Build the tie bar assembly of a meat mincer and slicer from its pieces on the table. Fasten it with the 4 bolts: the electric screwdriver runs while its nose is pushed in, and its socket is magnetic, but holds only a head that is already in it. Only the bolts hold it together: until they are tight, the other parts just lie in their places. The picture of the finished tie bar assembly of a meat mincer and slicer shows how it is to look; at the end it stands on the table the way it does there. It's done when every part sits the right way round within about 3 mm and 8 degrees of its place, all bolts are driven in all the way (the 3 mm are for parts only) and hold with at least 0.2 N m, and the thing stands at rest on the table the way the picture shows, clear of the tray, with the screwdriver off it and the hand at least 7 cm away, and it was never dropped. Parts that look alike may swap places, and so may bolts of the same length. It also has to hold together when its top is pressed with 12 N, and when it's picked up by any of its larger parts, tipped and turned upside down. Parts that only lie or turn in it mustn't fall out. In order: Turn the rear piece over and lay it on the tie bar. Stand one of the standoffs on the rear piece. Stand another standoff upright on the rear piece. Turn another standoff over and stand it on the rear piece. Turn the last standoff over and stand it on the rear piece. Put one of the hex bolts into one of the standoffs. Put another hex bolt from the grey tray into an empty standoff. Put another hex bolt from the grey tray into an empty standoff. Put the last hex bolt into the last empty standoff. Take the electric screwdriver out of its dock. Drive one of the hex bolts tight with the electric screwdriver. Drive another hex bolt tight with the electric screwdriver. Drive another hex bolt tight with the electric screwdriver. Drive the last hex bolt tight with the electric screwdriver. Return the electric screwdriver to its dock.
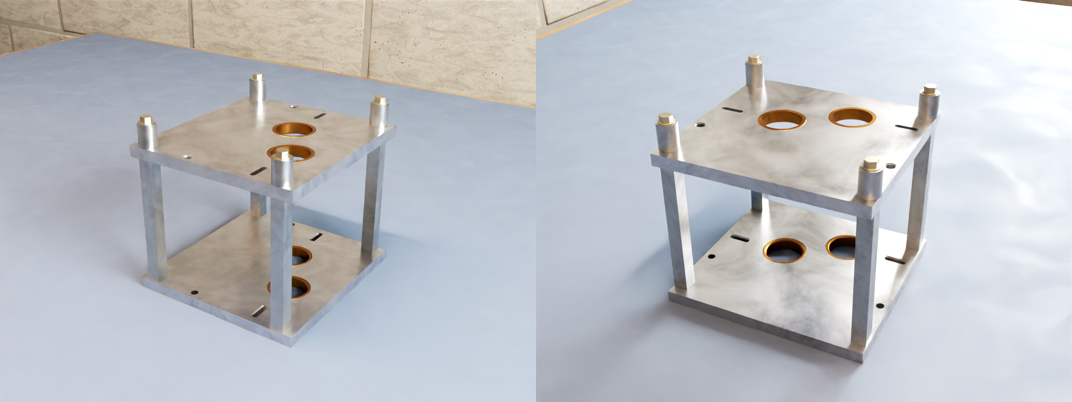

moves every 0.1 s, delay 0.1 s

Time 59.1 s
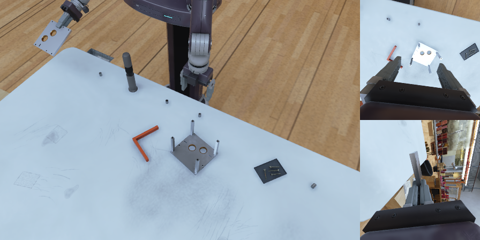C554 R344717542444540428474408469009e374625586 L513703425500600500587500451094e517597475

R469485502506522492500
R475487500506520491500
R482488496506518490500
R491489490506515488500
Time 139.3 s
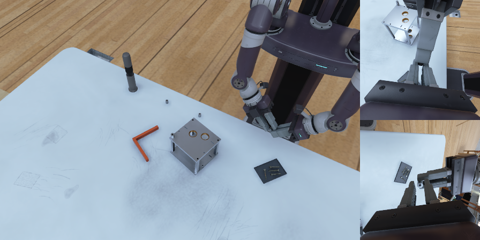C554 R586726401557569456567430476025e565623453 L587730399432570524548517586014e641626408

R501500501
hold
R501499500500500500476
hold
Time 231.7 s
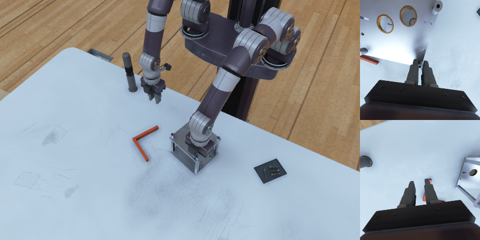C554 R469744450501600501584500445026e488626479 L515743379500600501576500435028e551642420

hold
hold
L500496501
L500493501
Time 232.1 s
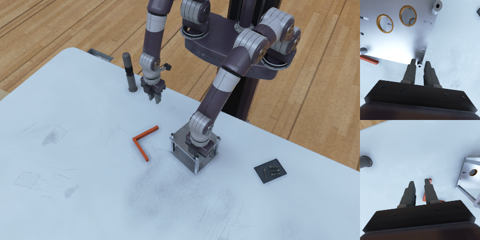C554 R469744450501600501584500445026e488626479 L515743379500600501576500435024e551642420

L501490501
L502489501
L501490501
L501492501
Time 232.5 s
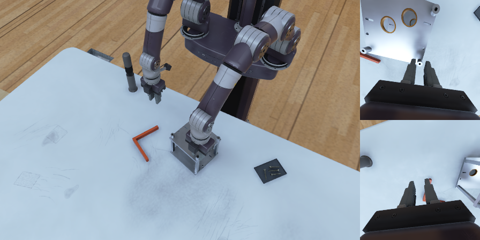C554 R469744450501600501584500445026e488626479 L515739379500600501576501435024e552640421

L501495501
hold
hold
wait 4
R501495501 L500494501
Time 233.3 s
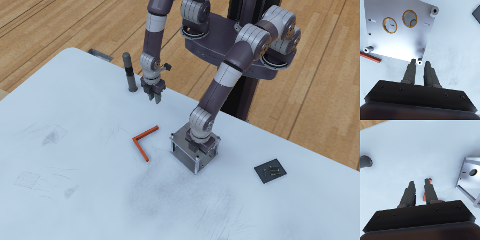C554 R469744450501600501584500445026e488626479 L515738379500600501576501435024e552639421

R501487501e500488499 L500486501e500489500
R501479501e499480498 L501479501e499480499
R500475500e498476498 L501475501e499476498
R501475500e499476498 L501476501e499477499
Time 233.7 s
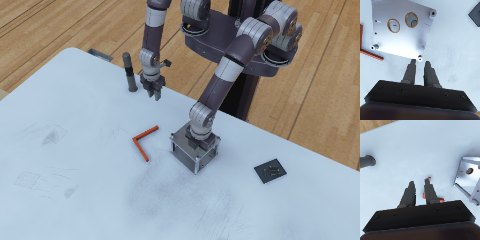C554 R469738450501600501584500445026e488621479 L515731379500600501576500435024e552634421

R501478501e499479499 L501478500e499479499
R501485501 L501485500
R500493501 L501493501
hold
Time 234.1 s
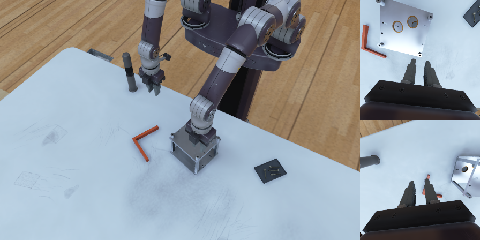C554 R469730451501600501584500445026e488612479 L515723379500600501576501435024e552625421

hold
R501499500
hold
hold
R501499501
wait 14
L503499500
L506497500500499500500
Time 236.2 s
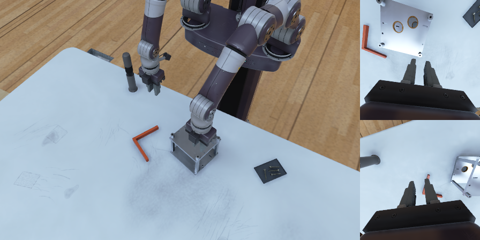C554 R469730450501600501584500445026e488612479 L515723379500600501576501435024e552625421

L512498500499497501500
L520501500499495501500
L529506500498493500500
L535512499498492500500
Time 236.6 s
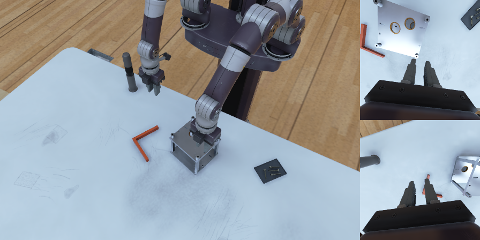C554 R469730450501600501584500445026e488612479 L522724379499600500579500439024e557622421

L539517499498491501500
L541520498499490501500
L542522498499490500503
L542523497499489500500
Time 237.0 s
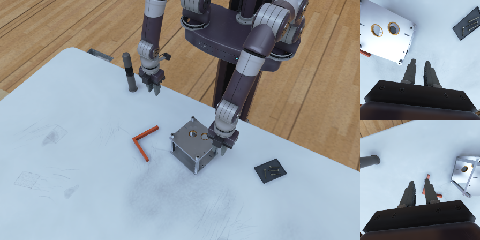C554 R469730450501600501584500445026e488612479 L536730378498600498586500449024e562622419

L542523497498489500496
L542524497498489500500
L542524499498489500500
L542525500498489500500
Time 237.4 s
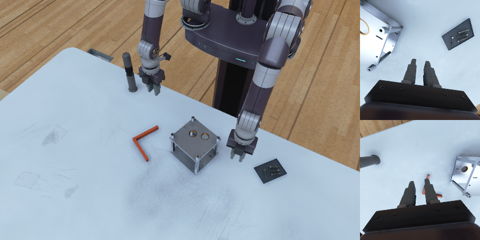C554 R469730450501600501584500445026e488612479 L556742376498600496594500466022e573627413

L540525500499488500500
L540525499499488500500
L538526498498488500503
L536528497497488500500
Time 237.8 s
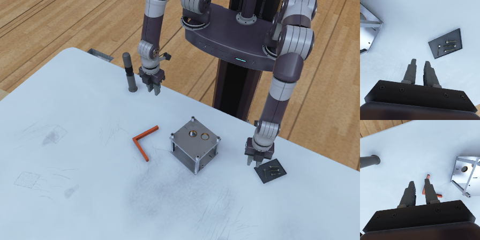C554 R470730450501600501584500445026e488612479 L573753376499600494598500482023e582634408

L532528498497489500495
L526525499498492500500
L518521500498494500500
L511516500498496500500
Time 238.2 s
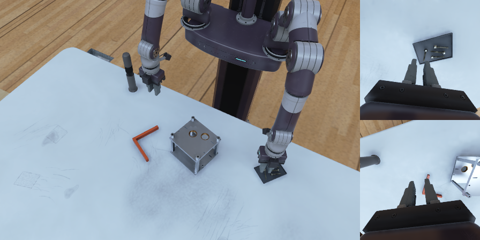C554 R470730450501600501584500445026e488612479 L585764375499600491600500496020e588641405

L505509500499498500500
hold
hold
L500499501
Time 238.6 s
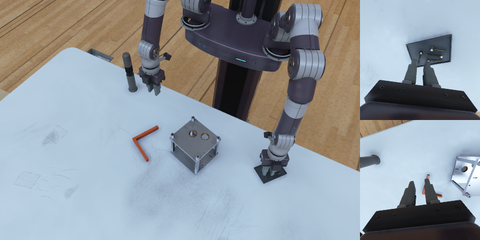C554 R470730450501600501584500445026e488612479 L588769375499600490600501500020e590646403

hold
hold
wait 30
L500499501500500500497
L500501500
